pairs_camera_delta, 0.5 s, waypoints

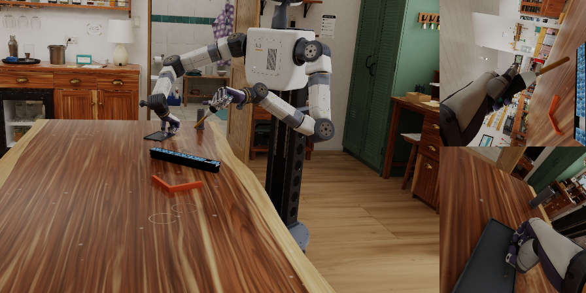R -253 -49 2207, -3 95 31, 49 -25 84, 2, tips 18 34 106, 18 59 108, 6 44 74, -10 40 66, -21 39 59. L -18 -136 1727, -42 70 -57, 80 59 13, 0, tips 66 -96 78, 21 -32 80, 6 -26 64, -11 -25 55, -27 -28 49. Base. Camera 574, 5 -96 -28

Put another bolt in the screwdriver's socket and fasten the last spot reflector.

R: position x=+0 y=+1 z=+1 rotation rx=+0.0 ry=+0.1 rz=-0.1 grip=-2 thumb thumb_x=+0 thumb_y=+4 thumb_z=-2 index index_x=+1 index_y=-4 index_z=-2 middle middle_x=+0 middle_y=+0 middle_z=-2 ring ring_x=+0 ring_y=+0 ring_z=-2 little little_x=+0 little_y=+1 little_z=-1 | L: position x=+0 y=-1 z=+0 rotation rx=+0.3 ry=+0.0 rz=+0.0 thumb thumb_x=-2 thumb_y=+0 thumb_z=+2 index index_x=+0 index_y=+1 index_z=-5 middle middle_x=+0 middle_y=-4 middle_z=-3 ring ring_x=+0 ring_y=-2 ring_z=-4 little little_x=+0 little_y=+0 little_z=-1
